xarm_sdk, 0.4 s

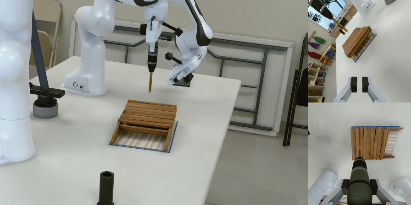R 403 89 317, 0 1 -100, 12 -99 -1, 37. L 461 346 123, -19 -92 -34, -65 38 -66, 9. Camera 830 -1692 751, -21 92 -34, 97 25 8
right.set_servo_cartesian([403.4, 88.8, 317.4, -179.2, -0.3, 6.6])
right.set_gripper_position(389)
left.set_servo_cartesian([460.8, 346.4, 123.1, -117.6, -42.2, -172.4])
left.set_gripper_position(97)

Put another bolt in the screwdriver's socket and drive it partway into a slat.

right.set_servo_cartesian([363.2, -2.9, 302.3, -179.8, -0.2, 6.5])
right.set_gripper_position(13)
left.set_servo_cartesian([453.0, 425.8, 105.1, -125.6, -4.2, -189.0])
left.set_gripper_position(102)
